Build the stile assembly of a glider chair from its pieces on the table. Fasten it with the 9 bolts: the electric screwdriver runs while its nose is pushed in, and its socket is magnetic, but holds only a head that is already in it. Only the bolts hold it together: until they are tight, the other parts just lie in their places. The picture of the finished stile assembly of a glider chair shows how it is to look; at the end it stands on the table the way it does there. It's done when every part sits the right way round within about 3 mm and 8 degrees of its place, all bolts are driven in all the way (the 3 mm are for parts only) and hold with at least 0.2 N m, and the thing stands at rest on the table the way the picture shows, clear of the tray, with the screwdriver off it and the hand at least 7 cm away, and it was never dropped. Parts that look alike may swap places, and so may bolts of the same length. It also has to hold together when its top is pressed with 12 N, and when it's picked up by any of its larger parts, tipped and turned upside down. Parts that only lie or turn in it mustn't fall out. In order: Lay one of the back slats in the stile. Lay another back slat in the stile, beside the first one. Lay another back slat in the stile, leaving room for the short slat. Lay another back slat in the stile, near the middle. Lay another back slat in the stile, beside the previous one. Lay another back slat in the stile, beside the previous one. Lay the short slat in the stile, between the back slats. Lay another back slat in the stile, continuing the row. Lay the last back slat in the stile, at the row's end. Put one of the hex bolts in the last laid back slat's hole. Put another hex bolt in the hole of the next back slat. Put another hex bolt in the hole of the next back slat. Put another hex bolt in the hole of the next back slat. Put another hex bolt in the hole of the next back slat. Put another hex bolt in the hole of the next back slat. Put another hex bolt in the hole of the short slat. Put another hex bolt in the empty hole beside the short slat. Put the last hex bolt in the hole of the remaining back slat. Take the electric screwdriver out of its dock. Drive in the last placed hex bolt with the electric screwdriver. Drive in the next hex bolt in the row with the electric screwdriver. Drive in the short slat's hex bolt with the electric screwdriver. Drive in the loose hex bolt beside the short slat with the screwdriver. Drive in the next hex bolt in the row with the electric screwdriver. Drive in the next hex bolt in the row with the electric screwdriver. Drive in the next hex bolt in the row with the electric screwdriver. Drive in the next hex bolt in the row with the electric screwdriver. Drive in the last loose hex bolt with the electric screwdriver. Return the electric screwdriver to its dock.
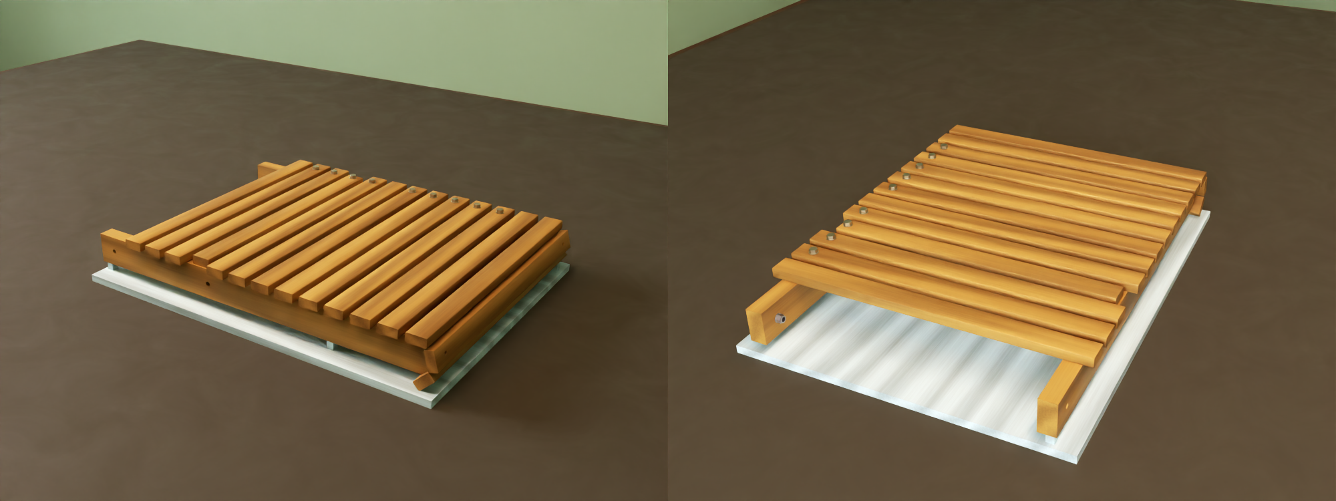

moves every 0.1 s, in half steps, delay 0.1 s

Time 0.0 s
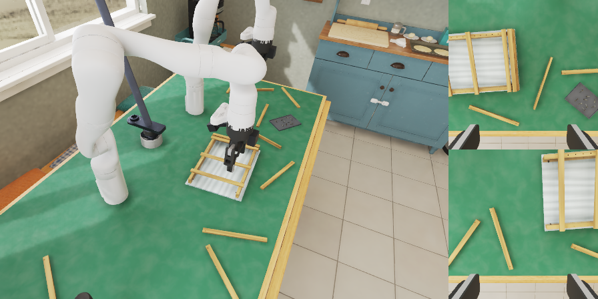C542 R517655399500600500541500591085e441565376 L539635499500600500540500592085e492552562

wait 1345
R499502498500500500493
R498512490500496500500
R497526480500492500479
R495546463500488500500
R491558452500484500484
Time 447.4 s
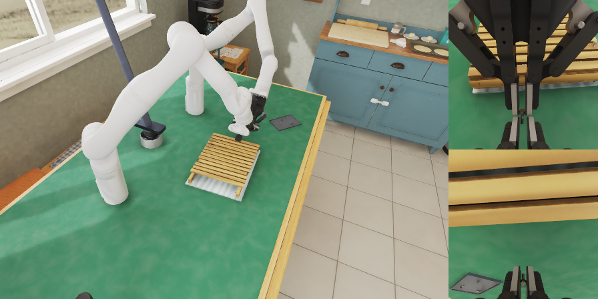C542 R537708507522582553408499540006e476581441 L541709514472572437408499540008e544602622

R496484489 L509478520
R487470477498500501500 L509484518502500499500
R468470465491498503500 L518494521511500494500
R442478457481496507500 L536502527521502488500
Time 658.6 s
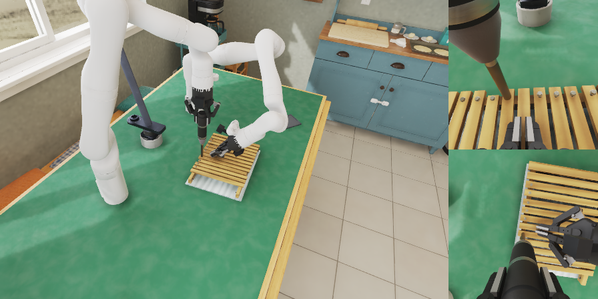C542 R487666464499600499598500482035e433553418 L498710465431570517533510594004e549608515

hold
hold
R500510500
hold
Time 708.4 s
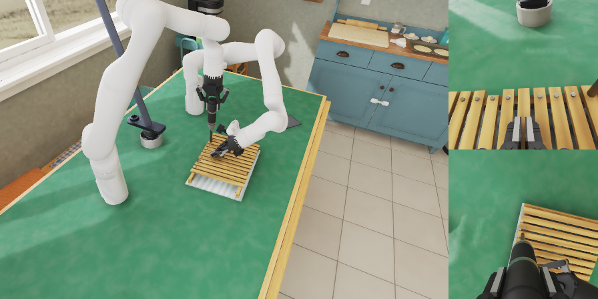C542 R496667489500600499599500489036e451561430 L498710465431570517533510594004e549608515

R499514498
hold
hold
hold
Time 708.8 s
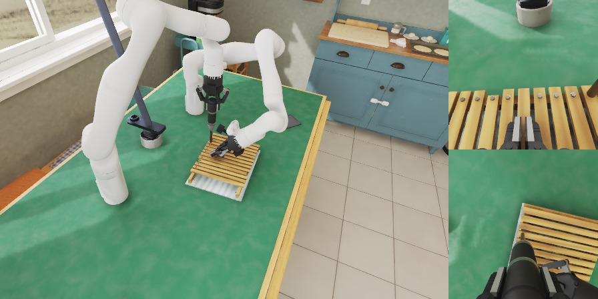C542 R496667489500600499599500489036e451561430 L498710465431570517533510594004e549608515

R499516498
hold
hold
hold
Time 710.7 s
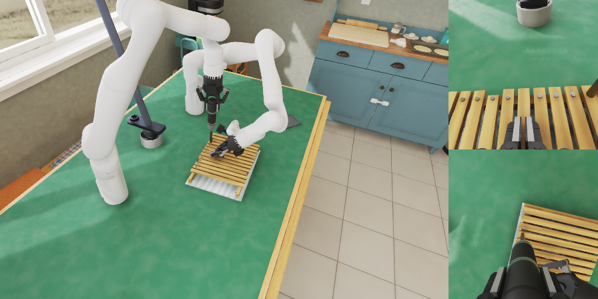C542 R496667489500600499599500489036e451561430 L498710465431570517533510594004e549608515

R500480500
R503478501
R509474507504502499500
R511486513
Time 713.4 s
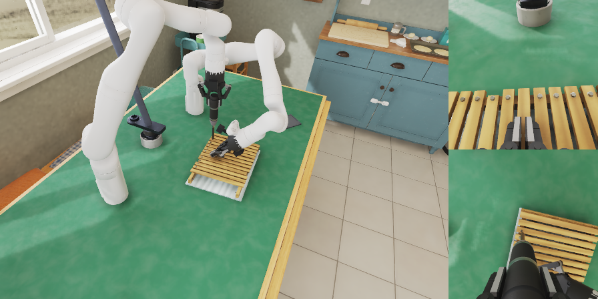C542 R498663491501600502599499489036e450560430 L498710465431570517533510594004e549608515

R499498503500472500500
R499496503500470500500
R499498504500470500500
R499498504500470500500
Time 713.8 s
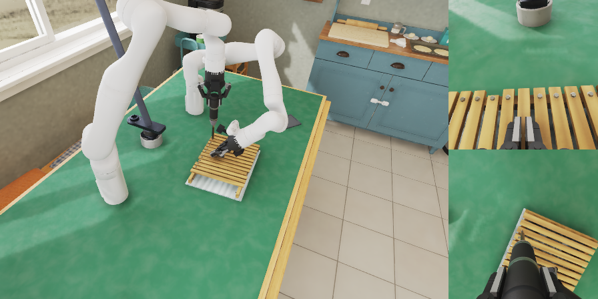C542 R498663491501600502600499509036e452561429 L498710465431570517533510594004e549608515

R499498503500472500500
R499498503500476500500
R499500504500486500500
R499502504
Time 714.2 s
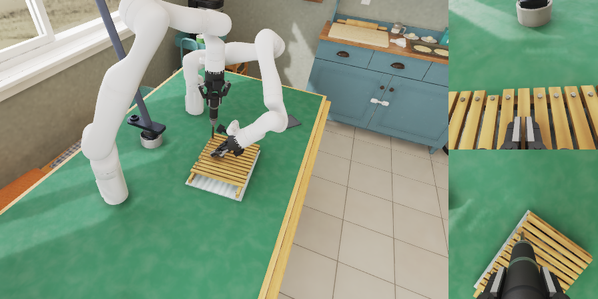C542 R497663492500600502596499529036e453562428 L498710465431570517533510594004e549608515

R499502503
R498504501
R500504500
R500502500
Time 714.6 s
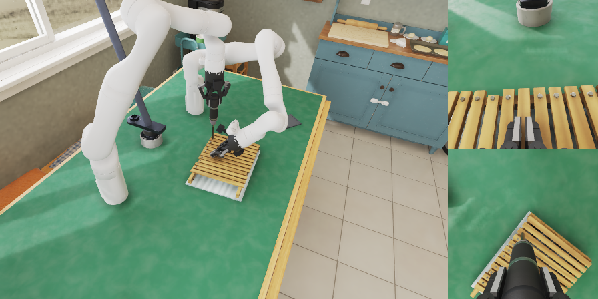C542 R497664493500600502595499531036e454562429 L498710465431570517533510594004e549608515

R500500500
hold
hold
R501498502
hold
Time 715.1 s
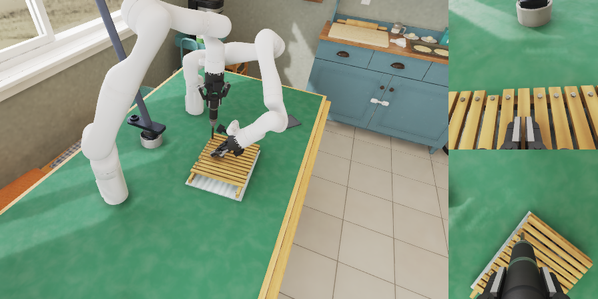C542 R497665493500600502595499531036e454562429 L498710465431570517533510594004e549608515

hold
hold
R500498500
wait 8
R500502500
R500508500
R500514500
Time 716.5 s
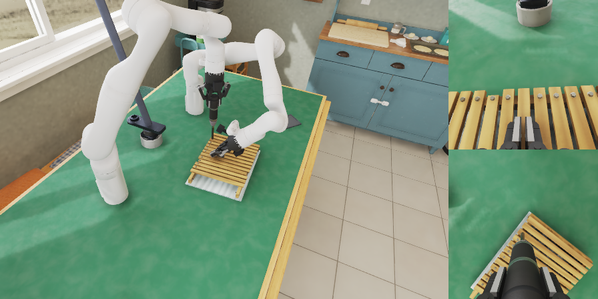C542 R497665493500600502595499531036e454562429 L498710465431570517533510594004e549608515

R500516500
hold
hold
R501512497
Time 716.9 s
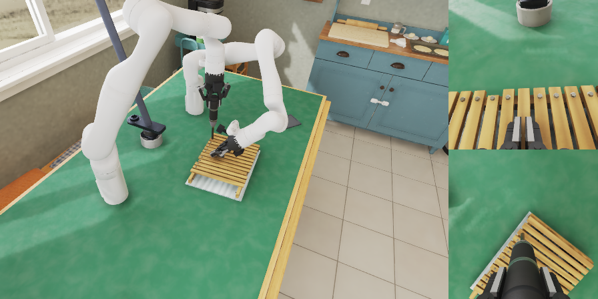C542 R497666493500600502595499531036e455563429 L498710465431570517533510594004e549608515

hold
hold
R499512498
hold
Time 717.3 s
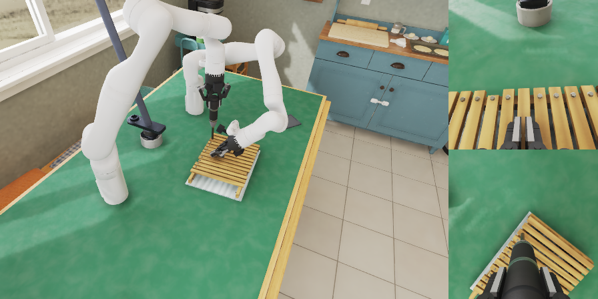C542 R497666493500600502595500531036e455563429 L498710465431570517533510594004e549608515

R500512500
hold
hold
R499512498
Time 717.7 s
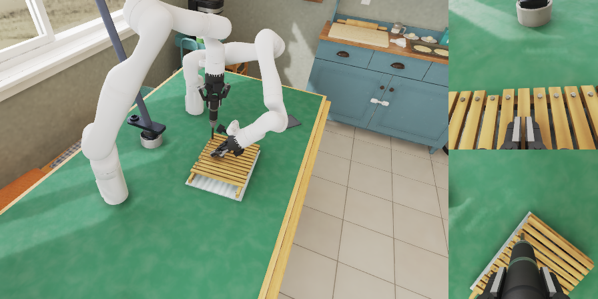C542 R497666493500600502595500531036e455563429 L498710465431570517533510594004e549608515

hold
hold
R501512497
hold
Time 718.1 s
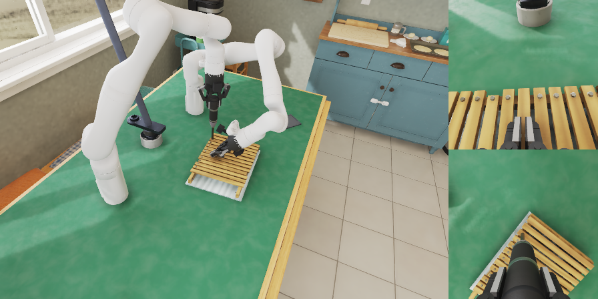C542 R497666493500600502595499531036e455563429 L498710465431570517533510594004e549608515

hold
R500512500
hold
R499514498
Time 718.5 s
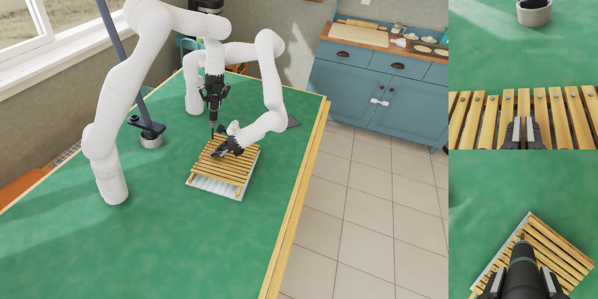C542 R497666493500600502595500531036e455563429 L498710465431570517533510594004e549608515

hold
hold
hold
hold
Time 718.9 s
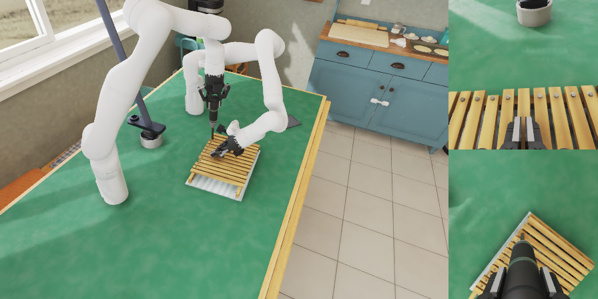C542 R497667493500600502595499531036e455563429 L498710465431570517533510594004e549608515

R502514499
hold
R500516500
R499514498
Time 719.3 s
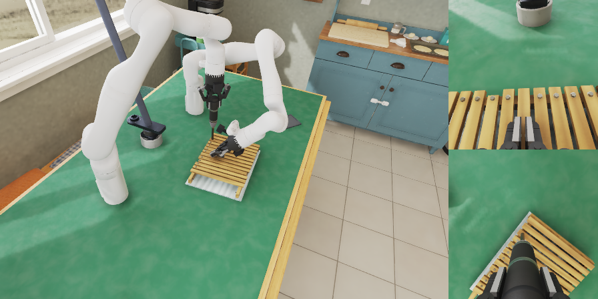C542 R497667493500600502595500531036e455563429 L498710465431570517533510594004e549608515

hold
hold
hold
hold
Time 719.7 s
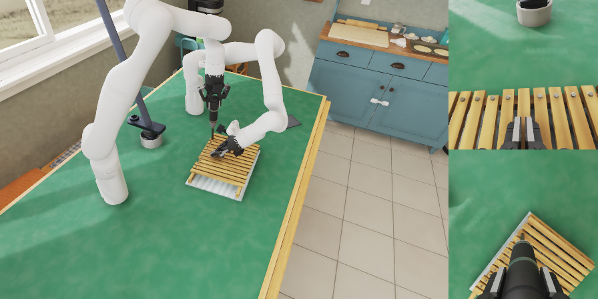C542 R497667493500600502595499531036e455563429 L498710465431570517533510594004e549608515

hold
hold
hold
R499514498
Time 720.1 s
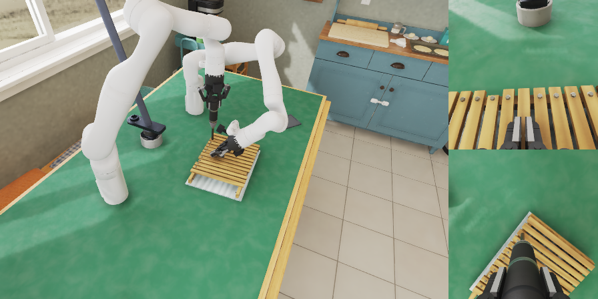C542 R497667493500600502595499531036e455563429 L498710465431570517533510594004e549608515

hold
hold
R501512497
R501512497
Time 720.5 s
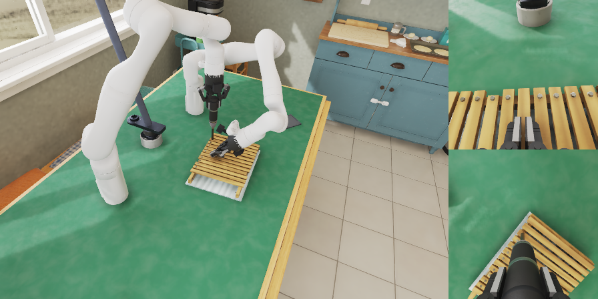C542 R497667494500600502595499532036e455563429 L498710465431570517533510594004e549608515

hold
hold
hold
hold
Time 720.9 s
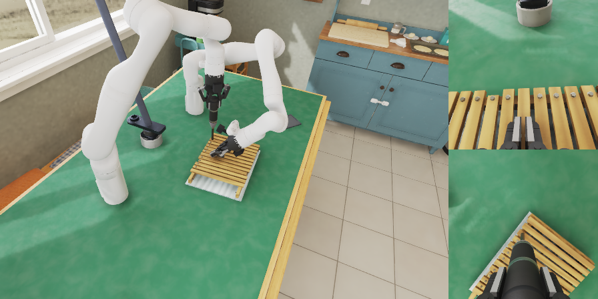C542 R497667493500600502595499531036e455563429 L498710465431570517533510594004e549608515

hold
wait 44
R501506497
R501492497
R501478497
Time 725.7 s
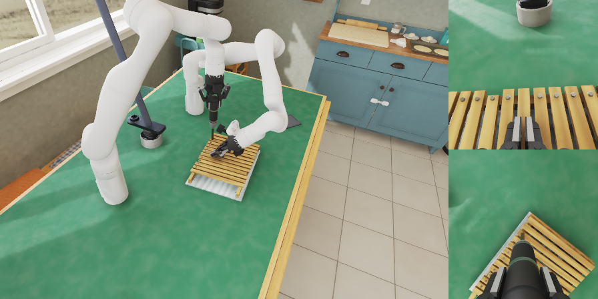C542 R497667493500600502595499531036e455563429 L498710465431570517533510594004e549608515

R500472500
R500468500
hold
R500496500
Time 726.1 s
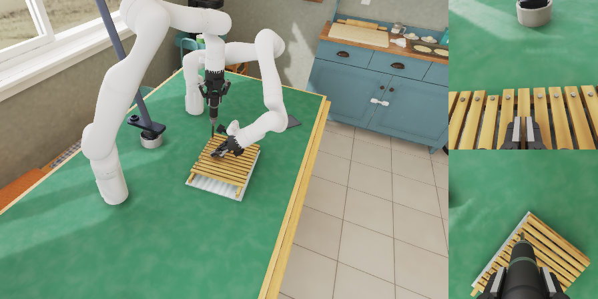C542 R497662493500600502595499531036e454562428 L498710465431570517533510594004e549608515

hold
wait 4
R500486500 L503504501
R500466500 L504490501
R497442491500502500500 L510472498
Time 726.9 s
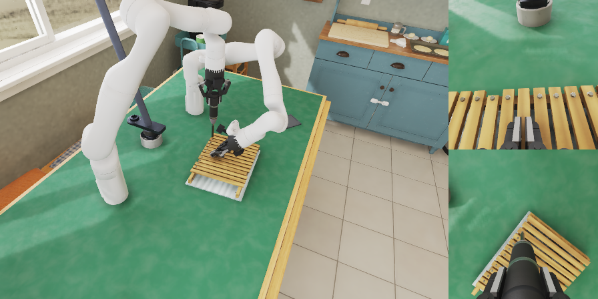C542 R497661493500600502595499531036e453562429 L499710465431570517533510594004e549608515

R490426474500506500500 L511454496
R483438447500514500500 L510456498
R475466420500522500500 L508466497
R468490401499526503500 L508476497504494494500
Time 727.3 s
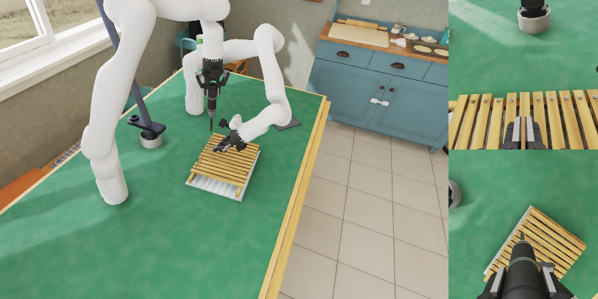C542 R495648486500600502597499524036e446558424 L501702464431571516533510594004e548604517

R467492397500528500500 L505482496514484486504
R465490398498526501500 L506480493521470475500e442432492
R467490397498526501500 L508478493527460469500e406408481
R467490399499528503500 L514474491527454464500e384402479
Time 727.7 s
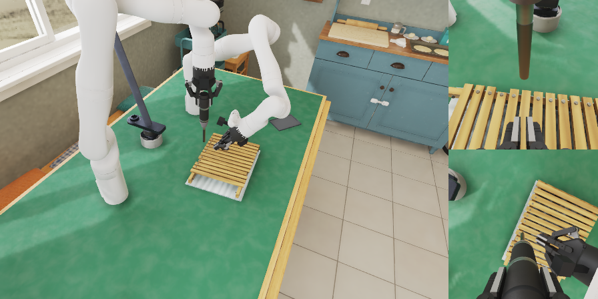C542 R488647464501600502600499505036e428552415 L502697463438577514518496598005e542596517

R465490400498528501500 L512476491527452464503e378416476
R465492398498526501500 L511474490523450464500e378428481
R465492398498526501500 L512476487519450465500e379440483
R465492400498528501500 L513478489516452469500e384452485
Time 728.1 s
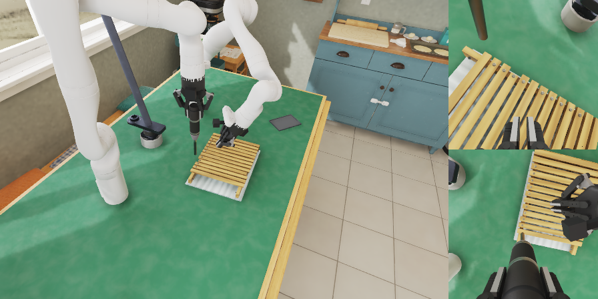C542 R480646443501600502599499485036e409549414 L505692461455589511479478595007e518578512

R465490400498528501500 L514478491514452469500e386462486
R465490400498526501500 L512476491512452468500e391468493
R465492400498526501500 L510478492509450471503e399474497
R465496400498526501500 L510478492507450472500e404480499
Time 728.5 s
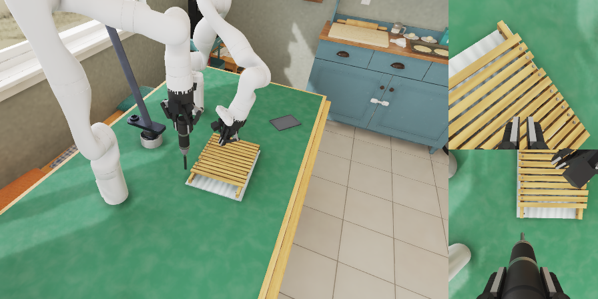C542 R473644421501600502594500466036e395550419 L507687459472596506442478579007e495570509

R469496397500528500500 L512478491505450473500e406486498
R466496395500528500500 L510478492503452473500e406492500
R466494395498526501500 L512480491500452472500e408498499
R466494395498526501500 L508482493500458477500e423500500
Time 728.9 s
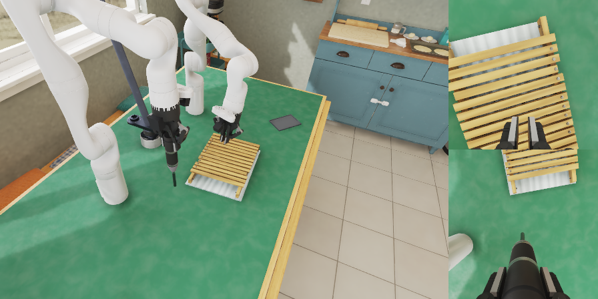C542 R466644400502600502585500448036e390550423 L510683457489599502415490552010e475567509

R468492395498528501500 L506486493499468481500
R467492397498528501500 L506494498500480489504
R465492400498526501500
R464492402498526501500
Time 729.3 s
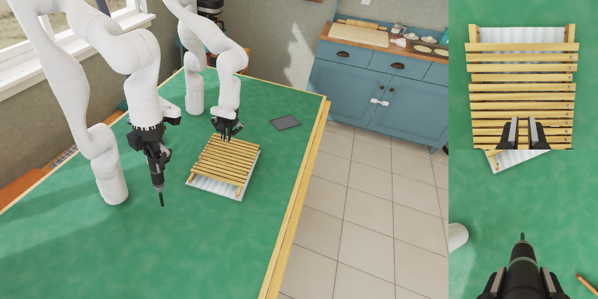C542 R459643380502600501575499434036e393550423 L510680456499600500406499533010e464567510

R464490402498528501500 L500500500500500500497
R464492400500528500500
R464492400500526500500
R465492400498526501500
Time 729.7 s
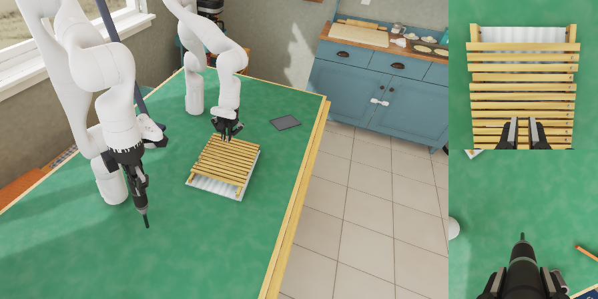C542 R451641357502600501559500419036e400549419 L511680456500600500405500532011e464567510

R467490397498526501500
R466492395498528501500
R467494399500528500500
R468494401500526500500
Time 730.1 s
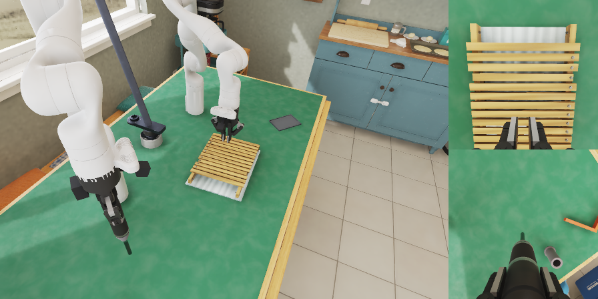C542 R443640335502600500542500409036e409549409 L511680456500600500405500533011e464567510

R467494399498526501500
R467494397498528501500
R467494399500526500500
R470506407499524498500
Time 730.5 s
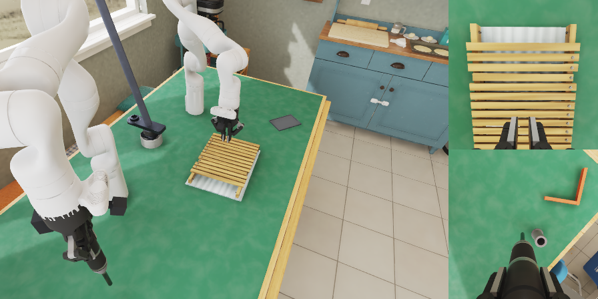C542 R436639314502600501523500403036e418552394 L511680456500600500405500533011e464567510

R474522422497520499500
R483534449498514501500
R492534477
R499524496
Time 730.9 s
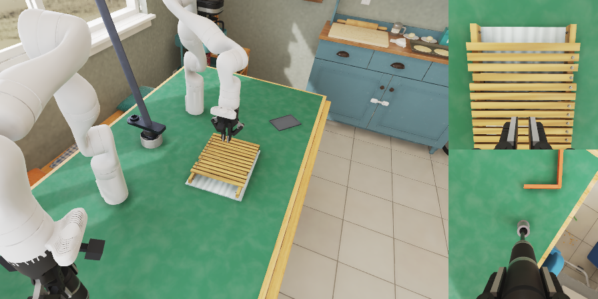C542 R431644300502600500511500401036e422558379 L511680456500600500405500533011e464567510

R501510502
hold
hold
hold
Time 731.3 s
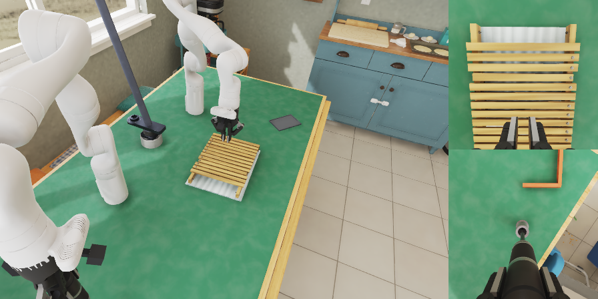C542 R431647300502600500511500401036e423558379 L511680456500600500405500533011e464567510

hold
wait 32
R501510502
R501526502
R501542502
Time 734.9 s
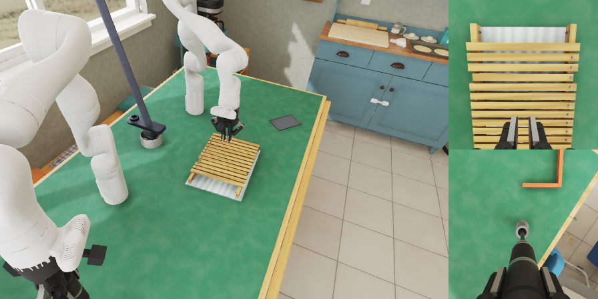C542 R431648300502600500511499401036e423558379 L511680456500600500405500533011e464567510

R500550500
R501556502
R499556503
R498556501
